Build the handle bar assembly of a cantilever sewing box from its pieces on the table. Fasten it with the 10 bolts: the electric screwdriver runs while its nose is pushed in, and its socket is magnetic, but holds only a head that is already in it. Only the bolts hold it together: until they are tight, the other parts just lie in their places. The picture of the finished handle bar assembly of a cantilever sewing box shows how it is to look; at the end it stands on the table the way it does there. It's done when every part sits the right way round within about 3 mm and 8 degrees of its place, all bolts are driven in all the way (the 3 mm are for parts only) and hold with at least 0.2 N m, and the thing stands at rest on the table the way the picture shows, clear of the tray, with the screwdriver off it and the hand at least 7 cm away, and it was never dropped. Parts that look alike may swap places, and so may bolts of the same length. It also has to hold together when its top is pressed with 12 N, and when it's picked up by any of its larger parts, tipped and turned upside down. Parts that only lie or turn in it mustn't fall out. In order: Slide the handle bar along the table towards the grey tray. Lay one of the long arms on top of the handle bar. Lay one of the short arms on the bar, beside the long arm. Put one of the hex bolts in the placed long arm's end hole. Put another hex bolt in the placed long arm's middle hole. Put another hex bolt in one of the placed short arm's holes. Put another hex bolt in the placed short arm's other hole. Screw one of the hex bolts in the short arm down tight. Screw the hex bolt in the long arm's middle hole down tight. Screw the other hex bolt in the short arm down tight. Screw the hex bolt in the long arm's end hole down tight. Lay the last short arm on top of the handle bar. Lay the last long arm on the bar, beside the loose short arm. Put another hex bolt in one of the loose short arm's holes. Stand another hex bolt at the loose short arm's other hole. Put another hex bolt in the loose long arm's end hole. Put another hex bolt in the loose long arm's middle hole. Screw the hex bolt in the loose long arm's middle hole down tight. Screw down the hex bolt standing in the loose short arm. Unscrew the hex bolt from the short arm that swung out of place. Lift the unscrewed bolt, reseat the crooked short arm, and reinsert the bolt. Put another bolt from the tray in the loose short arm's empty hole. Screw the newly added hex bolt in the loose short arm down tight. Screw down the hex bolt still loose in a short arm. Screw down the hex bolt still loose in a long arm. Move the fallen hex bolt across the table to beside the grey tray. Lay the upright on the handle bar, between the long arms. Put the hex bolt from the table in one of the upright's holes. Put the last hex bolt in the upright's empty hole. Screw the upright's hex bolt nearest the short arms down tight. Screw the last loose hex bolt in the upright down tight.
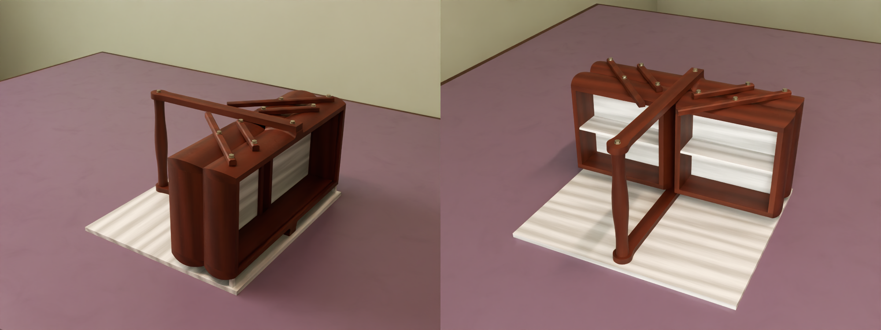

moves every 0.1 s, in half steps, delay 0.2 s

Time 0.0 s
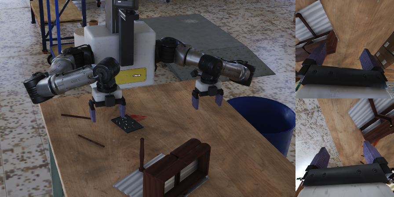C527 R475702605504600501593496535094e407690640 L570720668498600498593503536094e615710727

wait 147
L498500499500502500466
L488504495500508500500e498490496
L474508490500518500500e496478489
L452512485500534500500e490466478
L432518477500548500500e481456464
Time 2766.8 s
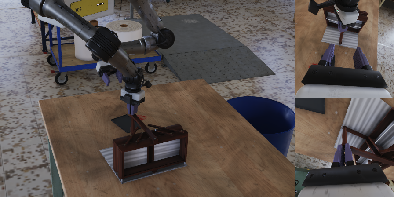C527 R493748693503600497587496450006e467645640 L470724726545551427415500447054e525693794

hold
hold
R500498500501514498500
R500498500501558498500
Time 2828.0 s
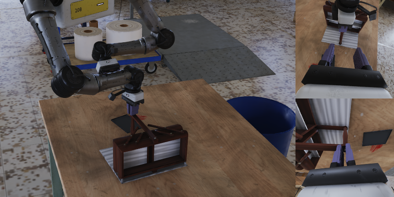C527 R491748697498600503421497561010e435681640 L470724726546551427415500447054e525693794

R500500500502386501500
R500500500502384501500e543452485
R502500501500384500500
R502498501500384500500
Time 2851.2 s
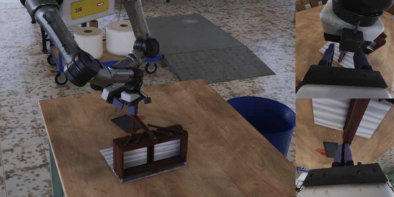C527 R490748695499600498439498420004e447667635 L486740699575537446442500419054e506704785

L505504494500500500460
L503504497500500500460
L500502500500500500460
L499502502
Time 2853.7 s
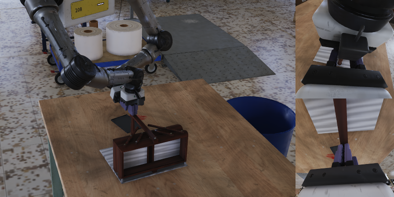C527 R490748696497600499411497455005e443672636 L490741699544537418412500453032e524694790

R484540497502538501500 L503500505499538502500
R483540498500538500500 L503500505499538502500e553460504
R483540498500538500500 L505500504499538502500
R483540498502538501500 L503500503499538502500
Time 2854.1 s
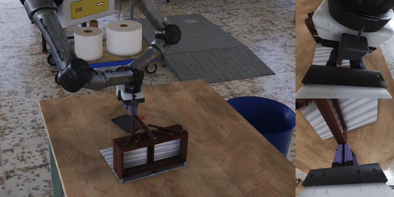C527 R490748696497600500402497478005e440676637 L491741699523537410403500476032e535687791

R483538498502538501500 L504500501500536503500
R483538498502538501500 L504500501499536502500
R483538498500538500500 L504500501499536502500
R483538498500538500500 L503500500499536502500
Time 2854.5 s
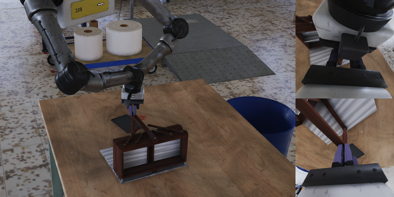C527 R491748696497600501401497510004e437679639 L492741699493537407400500507032e543679791

R483538498500538500500 L503500500499536502500
R483538498500536500500 L504498498499536502500e527470484
R483538498502538501500 L504498498500536503500
R483538498502530501500 L506500500502530501500
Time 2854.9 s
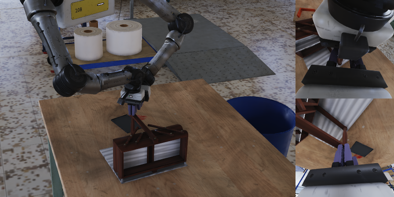C527 R491748697497600502406497533004e434682640 L493741699471537412405500531032e548674789

R483538498500516500500
L502500501499504502500
R483538498499502502500
hold
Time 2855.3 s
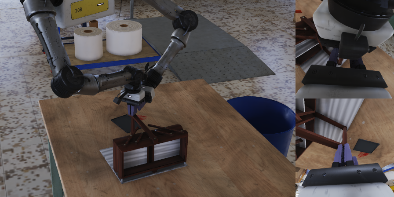C527 R491748697498600503411497546004e432684641 L494741699459537417410500544032e551669784

hold
L502500501500500503522
hold
hold
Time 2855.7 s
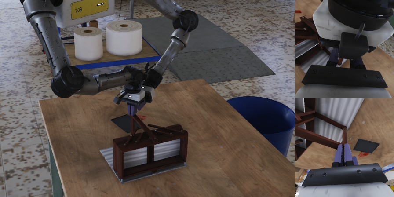C527 R491748697498600503411496546004e432684641 L494741699459537417410500544032e552669784

hold
hold
L497500500500500500500
hold
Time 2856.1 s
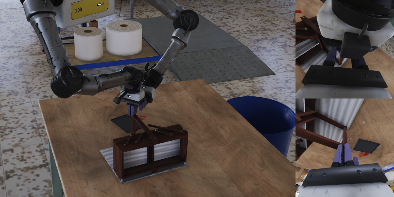C527 R491748697499600503411497546005e432684641 L495740699459537417410499544054e552669784

hold
hold
hold
L496500505
R486534498 L499498510
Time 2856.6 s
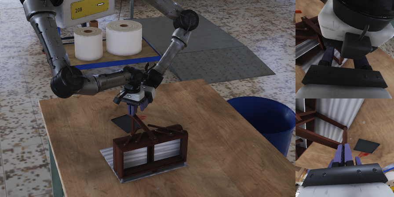C527 R491748697499600503411498546005e432684641 L494740699459537417410499544054e552669784

R487530499 L503492518
R490524499 L510486528
R493520499 L516480536
R494514498 L518478543
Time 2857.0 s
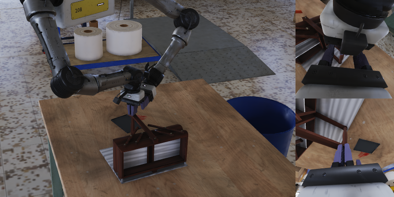C527 R491748697498600503411497546005e432684641 L497738703459537417410499544054e553666787

R497508497499500502514 L518478543
R498504499499500502507 L517480539
R500500497 L515484532
R501496498 L513490522
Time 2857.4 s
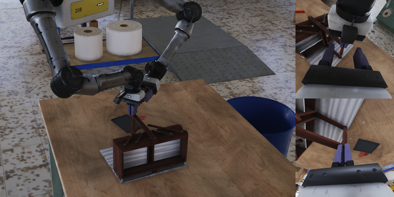C527 R491748697498600503411497546005e432684641 L500733711459537417410499544054e557660795

R501494498 L507494514
L503496505
hold
hold
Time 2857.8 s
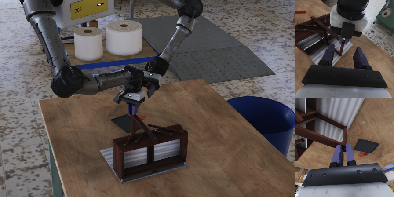C527 R491747697497600503411496546012e433683641 L502731715459537417410499544054e558656798

hold
hold
hold
hold
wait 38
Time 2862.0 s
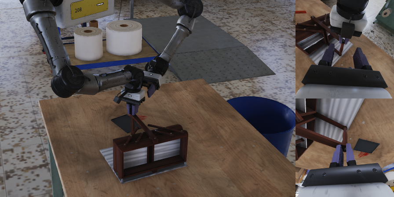C527 R491747697497600503411496546012e433683641 L502732715459537417410499544054e558657797

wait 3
R500498500
R500486500 L507494501
R498472499 L516484500
R495456496 L531472501
R486444495 L541462502
R470436489 L543458506
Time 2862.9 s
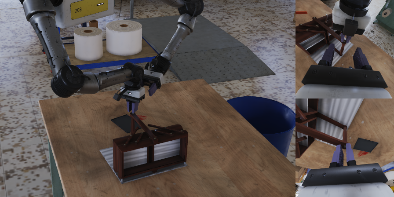C527 R491742696498600503411497546012e433682639 L505728715459537417410499544054e559653798

R455432484 L539460507e509460524
R449436482 L527472505
R452440482 L517482502
R461450484 L508492499
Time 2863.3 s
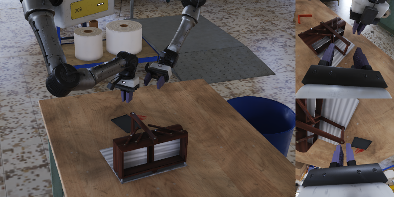C527 R482727694498600503411497546012e428677632 L514720717459537417410499544054e562644802

R469462486 L503498500
R480476493
R488486495
R496494499
